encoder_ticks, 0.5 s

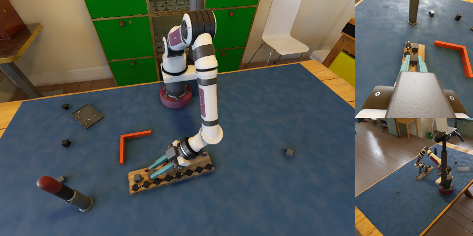R joints -6 52 103 -90 66 129, 416 -152 60, 8 -79 -61, -99 -12 3, 20. Camera 654 -95 614, -63 9 -77, 18 98 -3
1984,2641,3222,1025,2799,3520,20

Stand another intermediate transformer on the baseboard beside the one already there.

1994,2669,3214,1012,2789,3574,0
